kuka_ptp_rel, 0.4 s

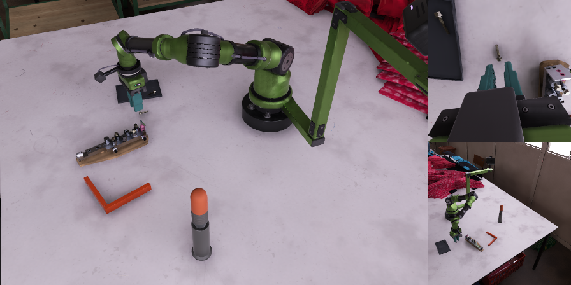R joints -30 61 -75 105 40 83 79, 390 -147 45, -1 0 -100, -20 98 0, 19. Camera 510 875 858, -25 -67 -70, -93 35 -1

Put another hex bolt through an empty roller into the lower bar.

PTP_REL {A1 0.29, A2 0.74, A3 0.81, A4 0.26, A5 1.85, A6 -1.13, A7 -0.24}
